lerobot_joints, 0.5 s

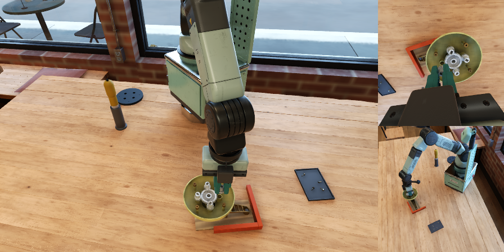R joints -50 48 15 95 -18 40 21, 255 424 150, 0 0 -100, 81 -59 1, 11. Camera 496 680 667, -39 -63 -67, -83 55 -4
{"j1.pos": -50.4, "j2.pos": 47.6, "j3.pos": 15.2, "j4.pos": 95.2, "j5.pos": -18.1, "j6.pos": 39.6, "j7.pos": 21.2, "grip.pos": 12}

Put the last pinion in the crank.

{"j1.pos": -50.7, "j2.pos": 48.9, "j3.pos": 14.8, "j4.pos": 95.1, "j5.pos": -18.6, "j6.pos": 38.4, "j7.pos": 21.1, "grip.pos": 9}
